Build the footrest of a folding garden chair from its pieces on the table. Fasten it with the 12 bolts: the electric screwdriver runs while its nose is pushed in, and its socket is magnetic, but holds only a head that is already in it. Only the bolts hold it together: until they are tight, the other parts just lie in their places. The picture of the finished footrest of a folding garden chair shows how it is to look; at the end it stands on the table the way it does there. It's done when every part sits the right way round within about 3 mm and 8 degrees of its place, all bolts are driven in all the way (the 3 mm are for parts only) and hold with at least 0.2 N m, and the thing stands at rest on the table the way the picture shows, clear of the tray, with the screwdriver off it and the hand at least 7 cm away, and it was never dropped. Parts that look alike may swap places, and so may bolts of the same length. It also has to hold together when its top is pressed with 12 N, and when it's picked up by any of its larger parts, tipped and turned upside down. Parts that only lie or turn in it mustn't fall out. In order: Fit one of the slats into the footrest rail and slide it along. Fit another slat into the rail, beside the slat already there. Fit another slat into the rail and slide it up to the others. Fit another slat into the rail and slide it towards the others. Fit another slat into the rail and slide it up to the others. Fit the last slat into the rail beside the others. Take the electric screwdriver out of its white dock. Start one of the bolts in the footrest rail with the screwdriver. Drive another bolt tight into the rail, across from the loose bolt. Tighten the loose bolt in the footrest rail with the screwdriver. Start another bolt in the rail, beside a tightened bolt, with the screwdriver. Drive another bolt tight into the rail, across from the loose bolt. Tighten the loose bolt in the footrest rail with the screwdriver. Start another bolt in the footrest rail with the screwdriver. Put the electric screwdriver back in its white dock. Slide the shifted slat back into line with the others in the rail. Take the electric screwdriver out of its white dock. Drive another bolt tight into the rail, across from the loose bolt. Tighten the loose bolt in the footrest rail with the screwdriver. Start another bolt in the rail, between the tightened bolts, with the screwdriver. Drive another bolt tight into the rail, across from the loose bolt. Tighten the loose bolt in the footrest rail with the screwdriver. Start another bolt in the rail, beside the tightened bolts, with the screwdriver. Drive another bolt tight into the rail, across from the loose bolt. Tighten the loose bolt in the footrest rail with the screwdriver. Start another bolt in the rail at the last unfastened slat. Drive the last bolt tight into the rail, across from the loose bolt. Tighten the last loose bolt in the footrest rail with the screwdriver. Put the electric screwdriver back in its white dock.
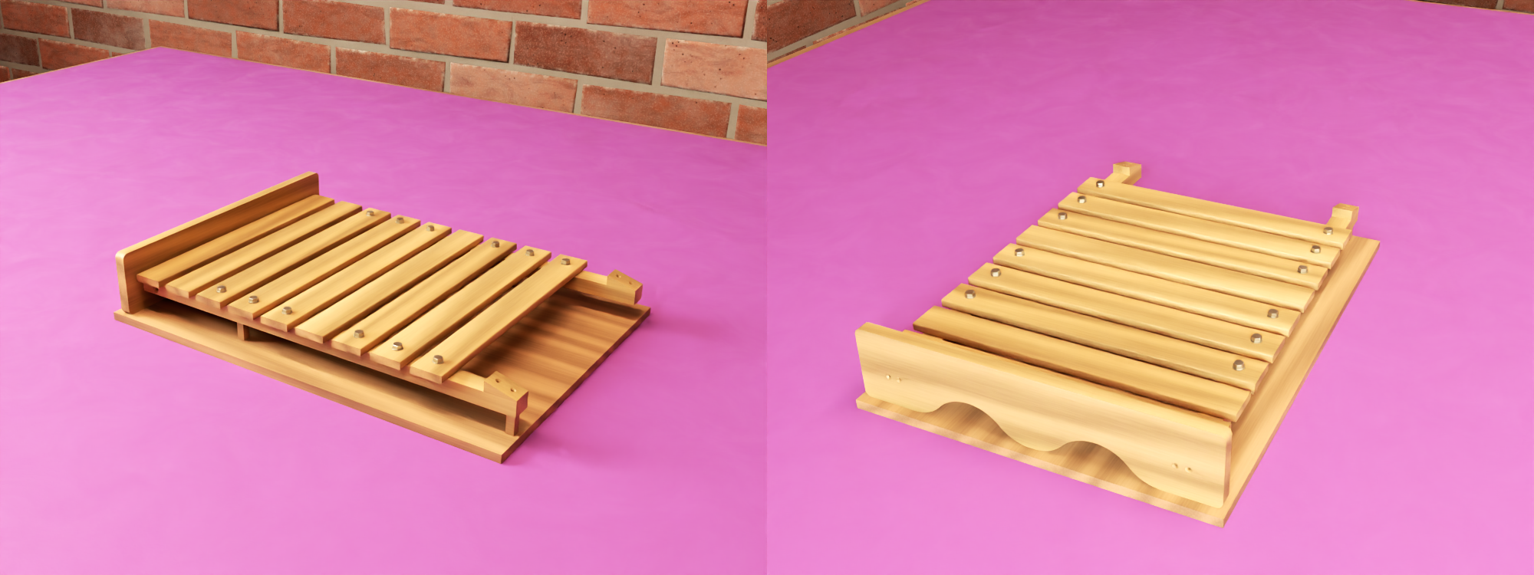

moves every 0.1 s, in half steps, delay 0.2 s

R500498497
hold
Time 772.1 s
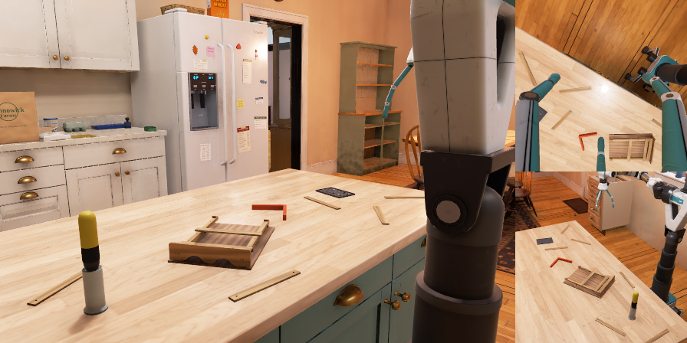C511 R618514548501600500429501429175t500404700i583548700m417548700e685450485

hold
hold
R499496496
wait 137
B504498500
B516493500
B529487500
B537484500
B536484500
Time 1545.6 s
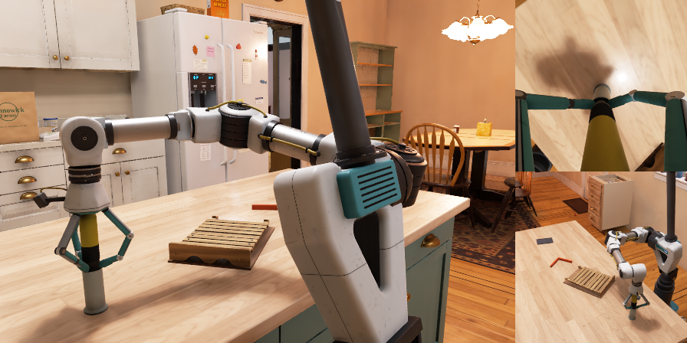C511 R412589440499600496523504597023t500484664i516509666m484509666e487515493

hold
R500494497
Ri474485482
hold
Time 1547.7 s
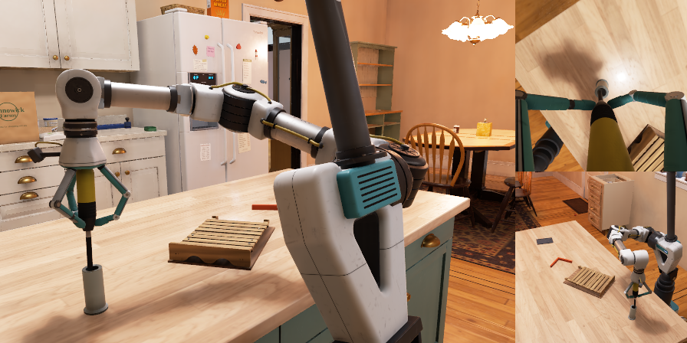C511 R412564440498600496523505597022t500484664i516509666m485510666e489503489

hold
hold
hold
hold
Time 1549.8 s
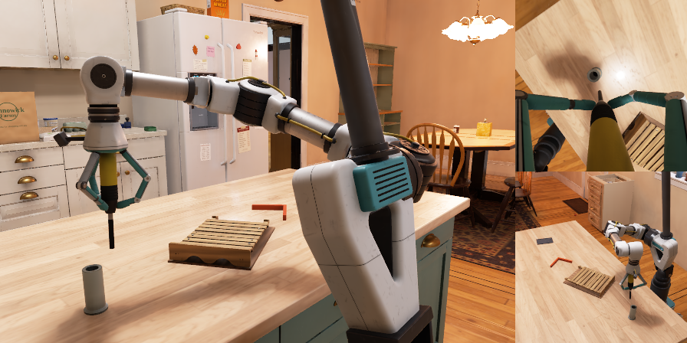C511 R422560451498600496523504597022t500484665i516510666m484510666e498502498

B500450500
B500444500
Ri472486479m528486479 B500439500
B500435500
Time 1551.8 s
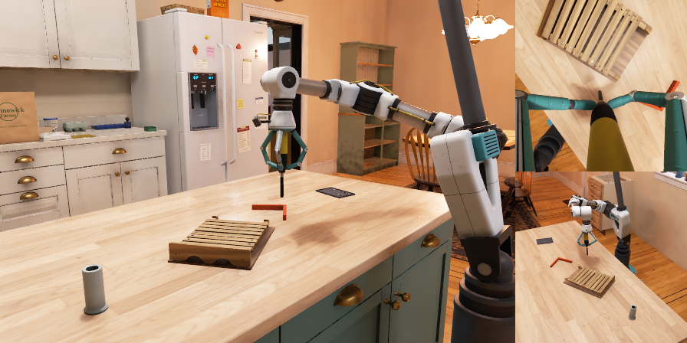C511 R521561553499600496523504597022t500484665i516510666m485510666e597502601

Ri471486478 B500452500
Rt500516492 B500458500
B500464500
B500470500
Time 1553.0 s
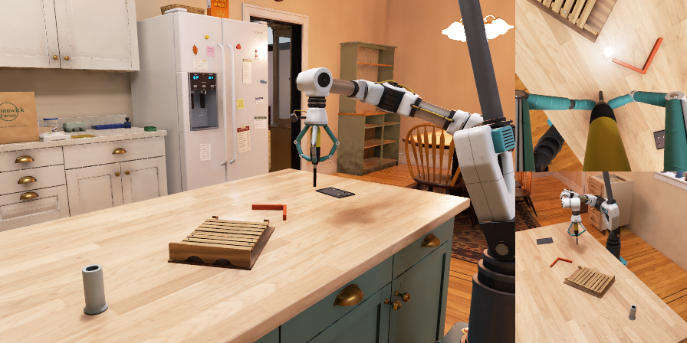C511 R546560579498600496523505597022t500484665i516510666m485510666e622502626

hold
hold
hold
hold
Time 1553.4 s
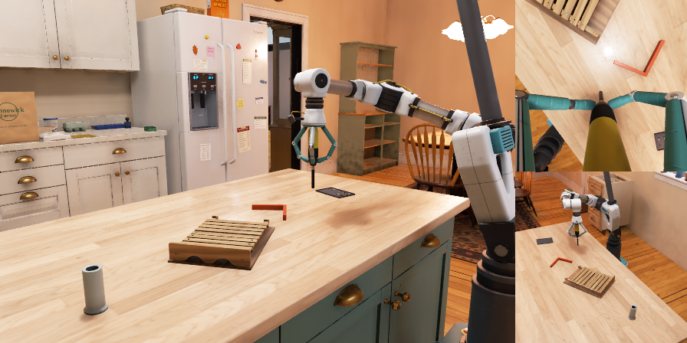C511 R544561578499600496523504597022t500484665i516510666m485510666e622502626

hold
hold
hold
hold
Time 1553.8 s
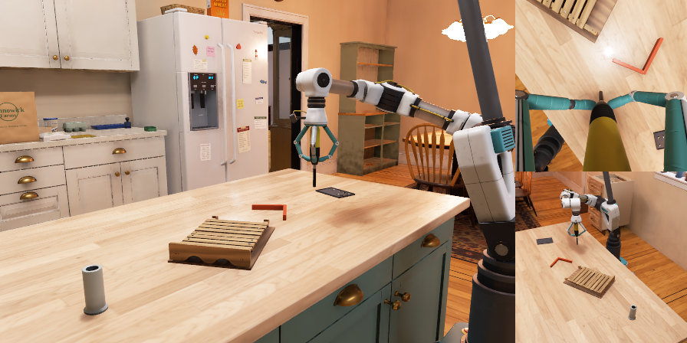C511 R545560579498600496523505597022t500484665i516510666m485510666e622502626

hold
hold
hold
hold
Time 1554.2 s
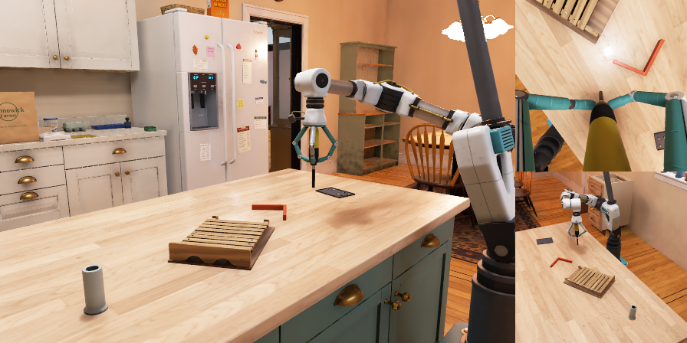C511 R545561578499600496523504597022t500484665i516510666m485510666e621502626

hold
hold
Rt500515492
hold
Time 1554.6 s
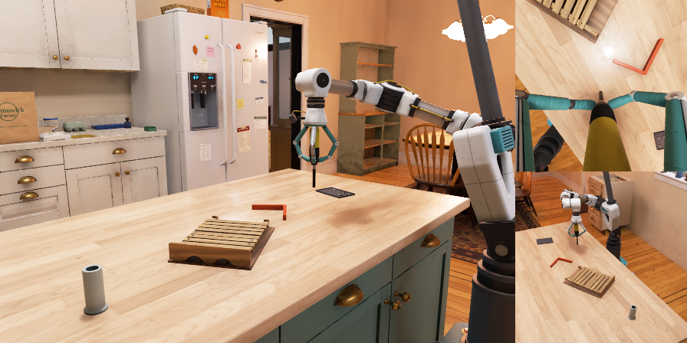C511 R545560579498600496523504597022t500484665i516510666m485510666e622502626

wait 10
Ri471487478
hold
Rt500515493
hold
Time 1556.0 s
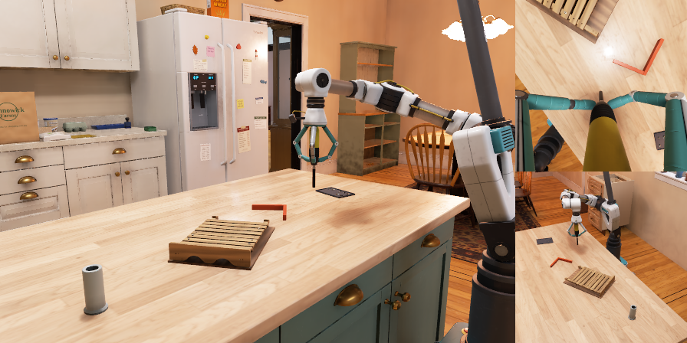C511 R545561578498600496523504597022t500484665i515510666m485510666e622502626

hold
hold
hold
hold
hold
hold
hold
Rm530486477
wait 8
R506488508492502499500
R516478523480506498500
R534462544464512494500
R553452563448518488500
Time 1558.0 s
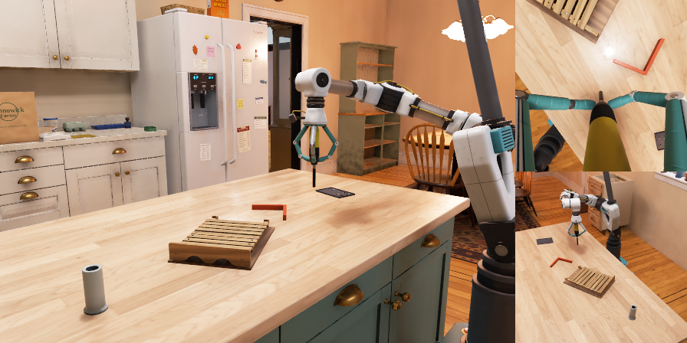C511 R546559579499600492524508597022t500484665i516510666m485510665e623503629

R571448579438522482500
R586450584434526477500
R592452585436526473500
R592452582439528468500
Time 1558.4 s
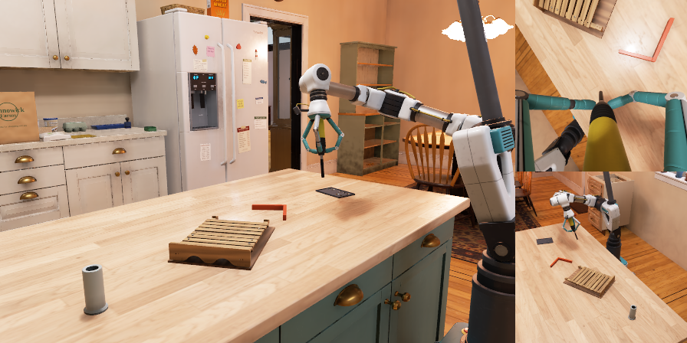C511 R554552587503594465535532588022t500484665i516510666m485510665e630508641

R592454582444526464500
R592458582448526463500e581564565
R596462584451526463500
R599462584454528463500
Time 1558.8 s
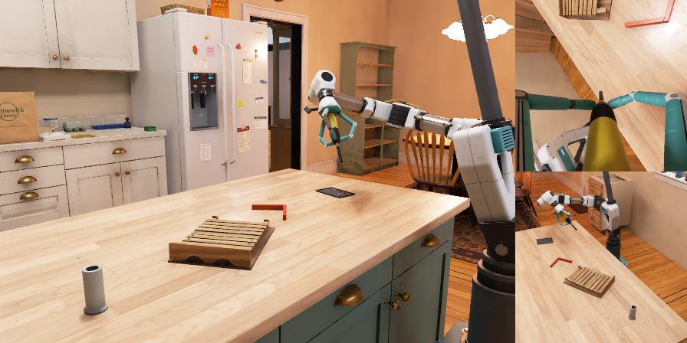C511 R573543601510571431558553563022t500484665i516510666m485510665e648524660

R600462585454528463500
R599462587456528464500e604550543
R596462586456528464500
R598462585458526465500
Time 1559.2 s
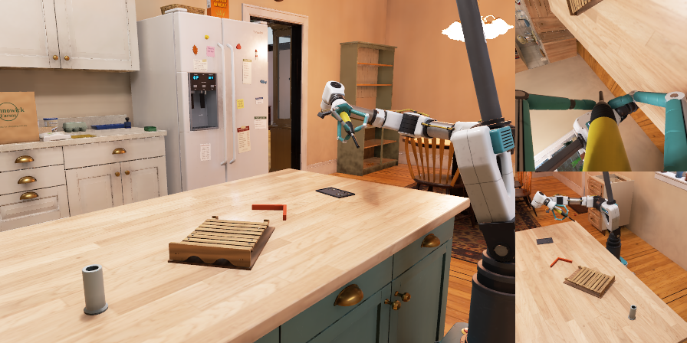C511 R589535615509547412577552536022t500484665i516510666m485510665e665534670

R598464585457528468500
R598466585457528468500e623538519
R599468587456530469500
R598470585453530472500
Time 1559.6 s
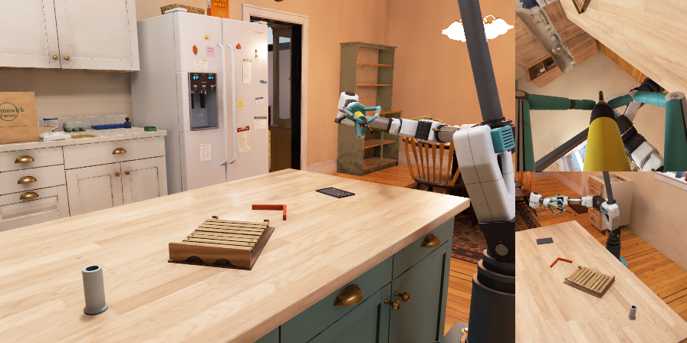C511 R603528628501526403589543513022t500484665i516510666m485510665e680539674

R596474586450530474500i471487477m528486479
R595478585447530477500e636532485
R593484583442530481500
R592488582435530484500t500515491m528487479
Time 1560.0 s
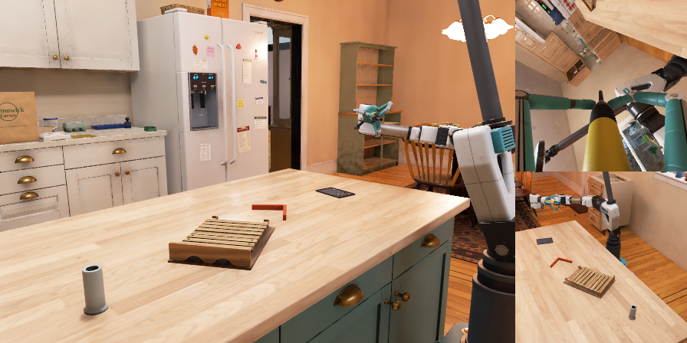C511 R618522643485499401595528486021t500484666i515510666m486509665e704545675

R579500572433528491500
R563510559433524498500
R545516538443516504500
R530518520457510505500
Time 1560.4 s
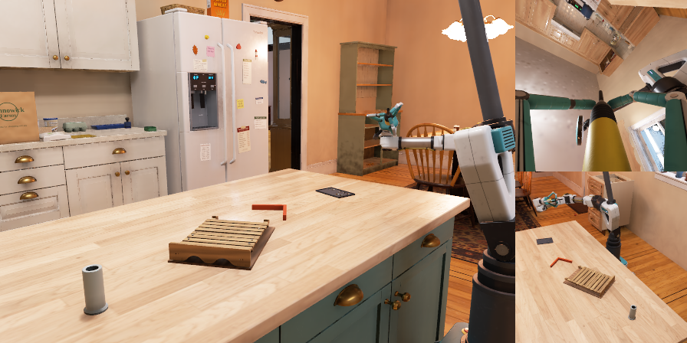C511 R633519659466460415591508460021t500484666i515510666m486509665e732551668

R516512507474506503500
R507506502
R502500499497500503500m528487480
hold
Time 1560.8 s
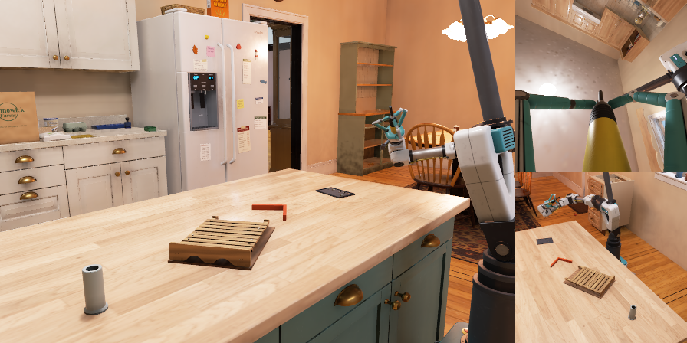C511 R637521663463443426589502454021t500484666i515510666m486509665e738553665

hold
Rt500516491
Ri471486477
R500496494502500499500
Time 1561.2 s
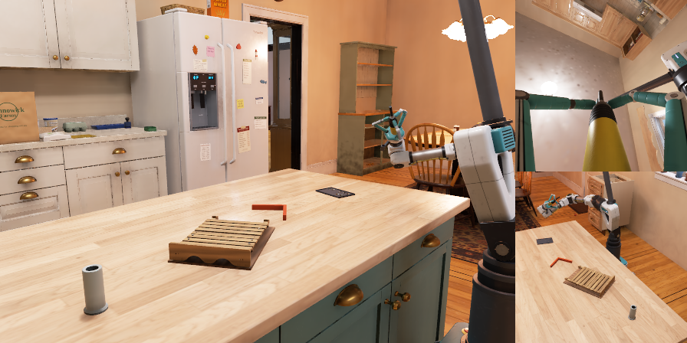C511 R637521663464443426589502455021t500484666i515510666m486509665e738553665

hold
hold
hold
hold
hold
Rt500516490
Rm527487481
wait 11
Rm527488482
hold
hold
hold
hold
hold
Rt500517489
hold
hold
hold
hold
hold
hold
hold
Rm527487483
hold
hold
hold
hold
hold
R499496498504506502500
R497496503511514507500
R492504509520528515500e504492499
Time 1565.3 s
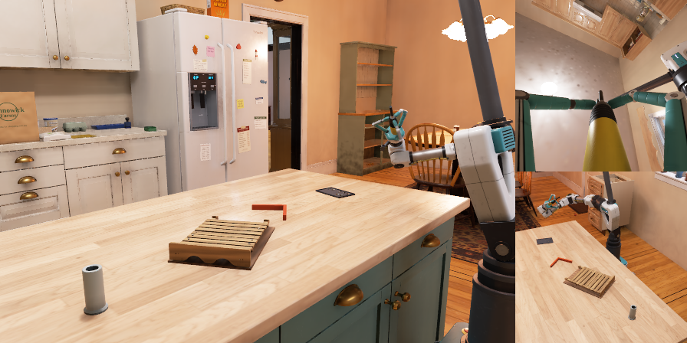C511 R637521663464443426589502455021t500484666i516510666m486509665e738553665

R483516517531540521500i470486477
R471540527539550525500
R459564535545552525500
R449584542548552523500
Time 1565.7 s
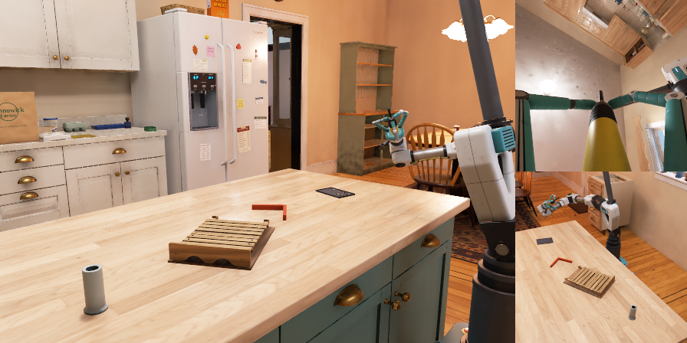C511 R635522665458447427582513444021t500484666i515510666m486509665e739552665

R446594545551548520500
R446598545553544516500
R446598545553538513500e462524511
R444596545556534511500
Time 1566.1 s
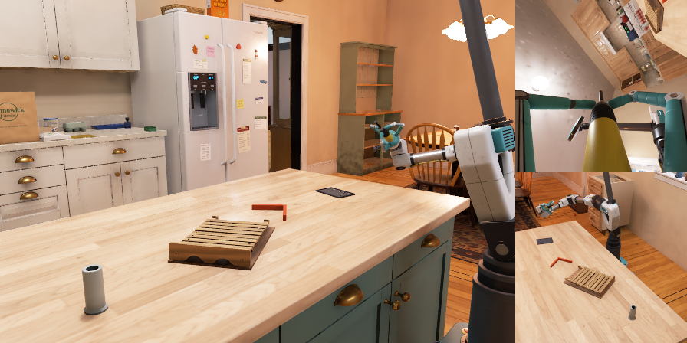C511 R626536672443459429559540430021t500484666i515510666m486509665e737555665

R441596545559530508500
R441596545564526504500t500517489
R442596546565524500500
R442592546571520498500
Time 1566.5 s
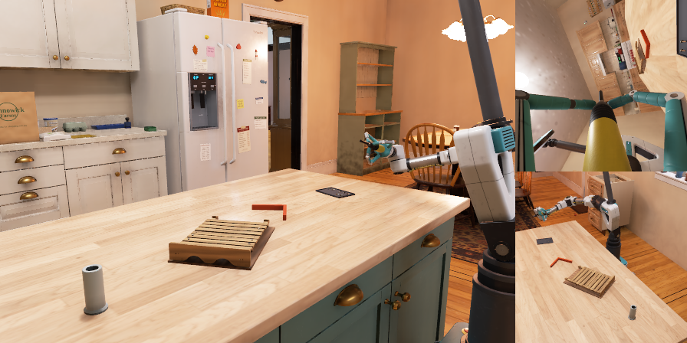C511 R616555681431476432540565436021t500484666i515510666m486509665e731559667

R441586542576516497500e450496516
R441578536581510494500
R446574529583506490500m527488483
R454566523582502489500
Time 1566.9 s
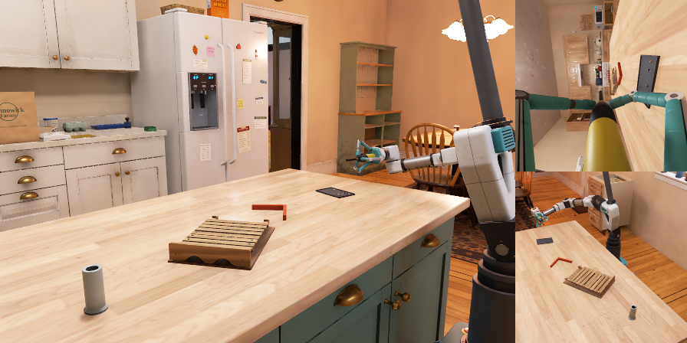C511 R604576690423505437533588466021t500485666i515510666m486510665e721560670

R460556515576500488500
R467544507565498490500
R477530504550496492500
R487516500533496493500
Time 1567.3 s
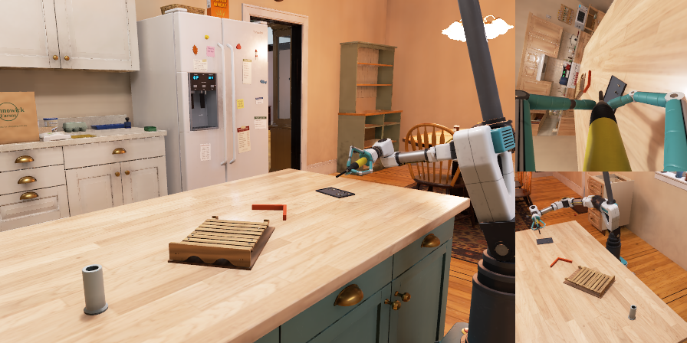C511 R596589695423536447537592508021t500485666i515510666m486510665e718557671

hold
hold
R500496497
hold
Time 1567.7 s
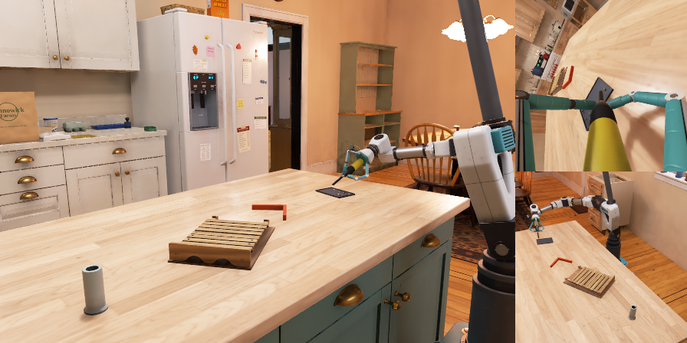C511 R593594696426547453540588525021t500485666i515510666m486510665e717555672

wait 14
R502498499499502498500
R498504501493506495500
R497510505492508494500
R497512505491508492500
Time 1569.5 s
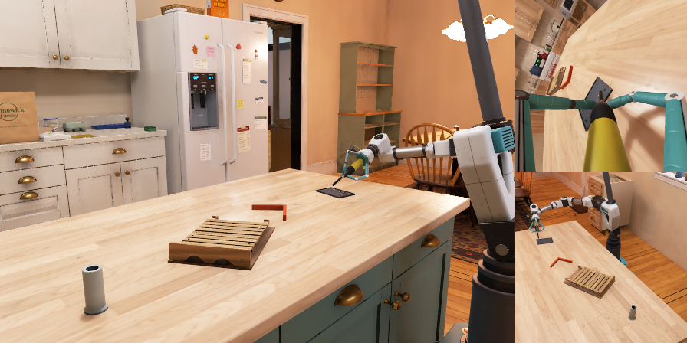C511 R593594696425547453541588524021t500485666i515510666m486510665e717555672

R498508504492506494500
R500502500496504495500
hold
hold
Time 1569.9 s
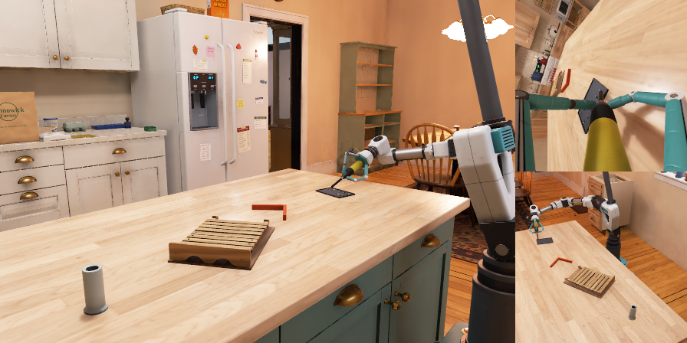C511 R593597698425547453544588517021t500485666i515510666m486510665e716556672

R500496497t500517488
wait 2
R500498497t500517489
R500500494
R500504494
R502504496
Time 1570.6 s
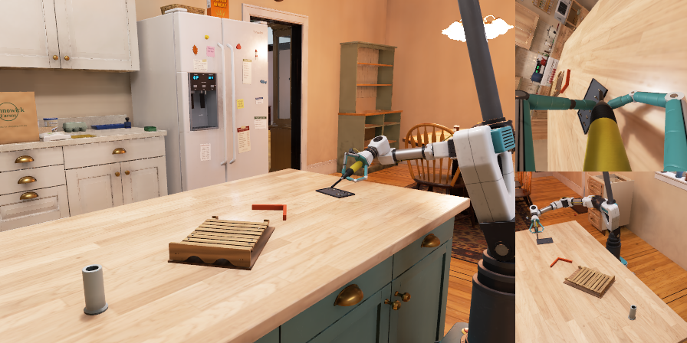C511 R593597698425547454545588517021t500485666i515510666m486510665e716556672

R503504497
R502506499
R500496497
hold
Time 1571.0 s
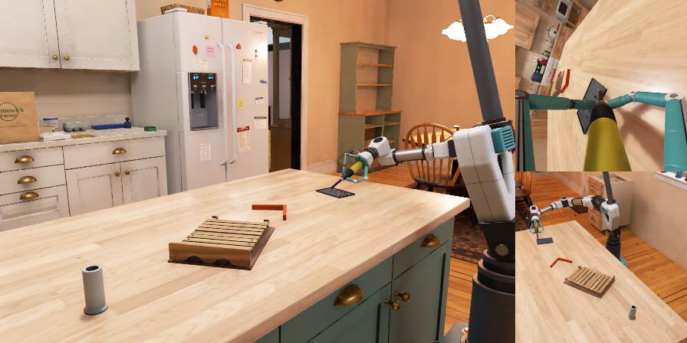C511 R593598697425547454544588517021t500484666i515510666m486509665e716557672

hold
hold
hold
hold
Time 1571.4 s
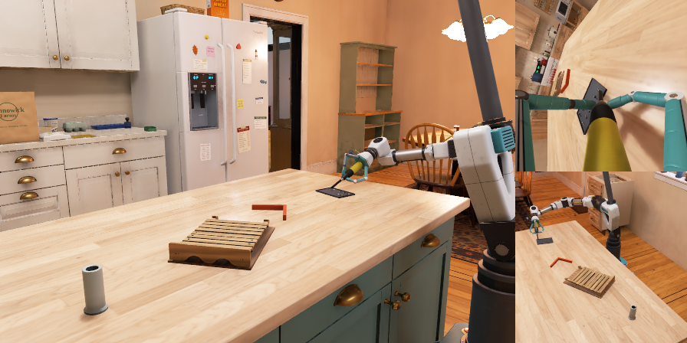C511 R593598697425547454544588517021t500484666i515510666m486509665e716557672

hold
Rm527488484
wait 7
R500496497
R497496497
R495496494
R489496491
R487496487
R487496487
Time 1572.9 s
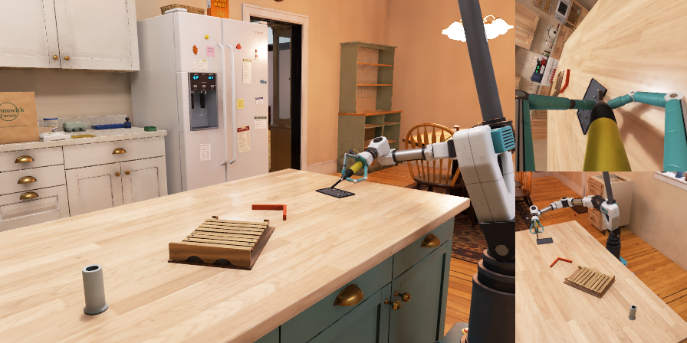C511 R592598697425547454544588517021t500484666i515510666m486509666e716557672

R487496487
R487496487
R487496487
R485496489
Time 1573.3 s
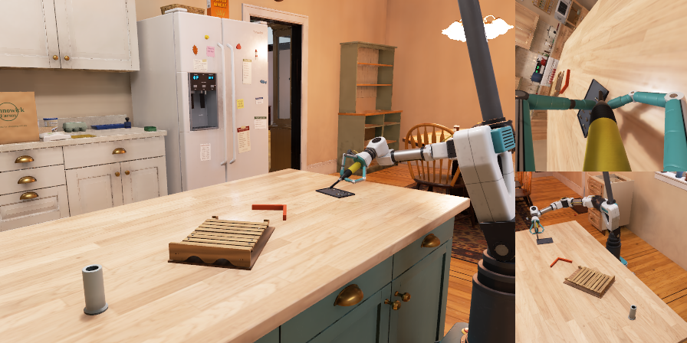C511 R590598696425547454544588517021t500484666i515510666m486509666e715557672

R487496487
R487498487
R487498487
R487496487
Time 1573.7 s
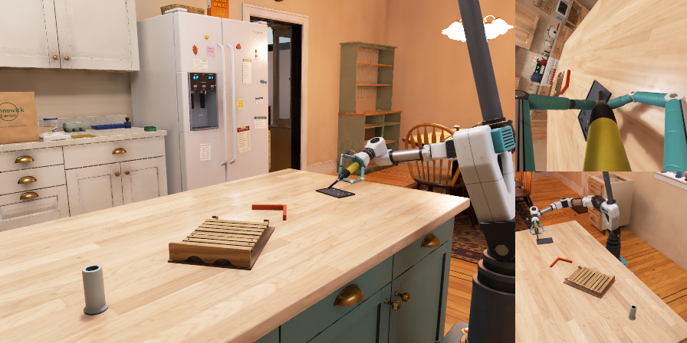C511 R587598694425547454544588517021t500484666i515510666m486509666e714557672

R487496487
R487496487m527489483
R487496487
R484496487
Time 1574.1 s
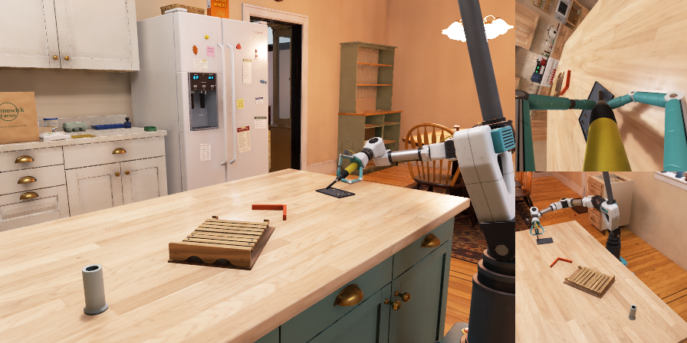C511 R586598693425547454544588517021t500484666i515510666m486509666e713558672

R484496487
R484494487
R485494489
R487494490
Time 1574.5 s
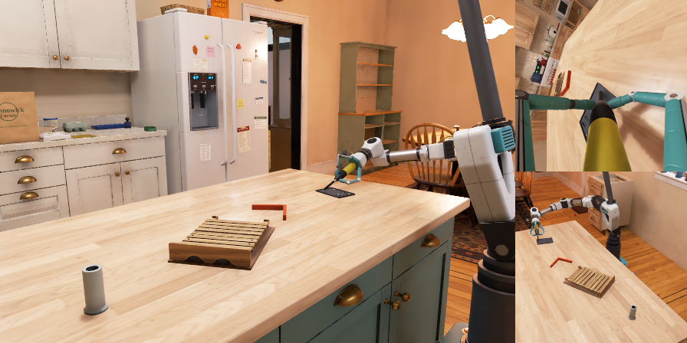C511 R583598691425547454544588517021t500484666i515510666m486509666e711558672

R488494489
R488494489
R489496491
R492496494
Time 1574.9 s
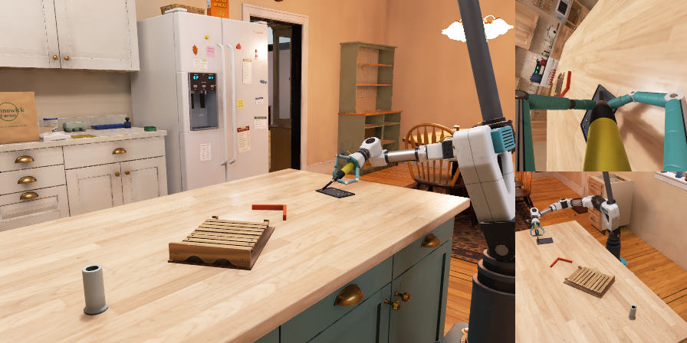C511 R581598690425547454545588517021t500485666i515510666m486510666e710558672

R495496494i471485476
hold
Ri471485477
hold
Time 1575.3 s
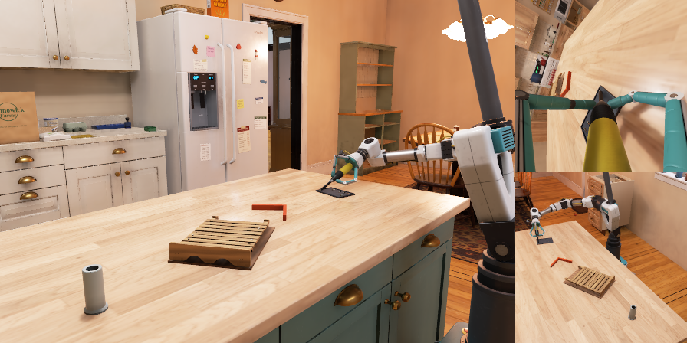C511 R579598689425547454545588517021t500485666i515510666m486510666e709558673

R504496499492506494500
R507496502485510489500
R507496502485510489500
hold
